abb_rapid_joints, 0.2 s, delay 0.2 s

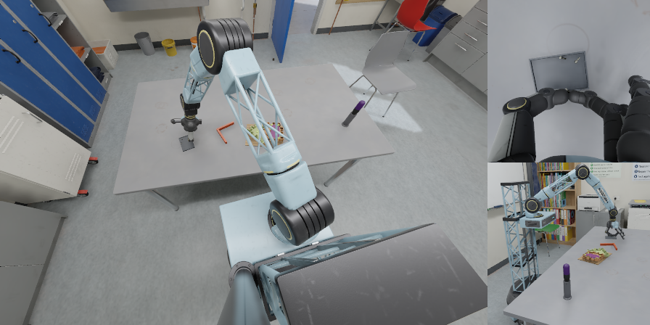R joints -13 54 12 93 10 29 13, 731 346 33, 1 27 -96, 100 -3 0, 0, tips 0 -12 158, 30 111 167, 0 9 160, -30 111 167. Torso joints 510. Base. Camera 4 186 883, 47 -13 -88, -26 -96 0
MoveAbsJ [-13.5,53.7,12.2,92.5,10.1,28.7,13.4], vmax, fine, tool0;
g_MoveTo 0.0;
Set_thumb [0.0,-12.0,157.9];
Set_index [30.3,110.7,167.5];
Set_middle [0.0,9.2,159.9];
Set_ring [-30.3,111.2,167.1];
Set_torso [509.7];
Set_base [0.0,0.0,0.0];

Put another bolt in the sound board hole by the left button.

MoveAbsJ [-14.8,49.3,2.7,96.7,13.1,33.4,26.9], vmax, fine, tool0;
Set_thumb [0.0,-10.8,157.5];
Set_index [30.3,113.8,165.5];
Set_middle [0.0,7.1,158.9];
Set_ring [-30.3,113.4,166.0];
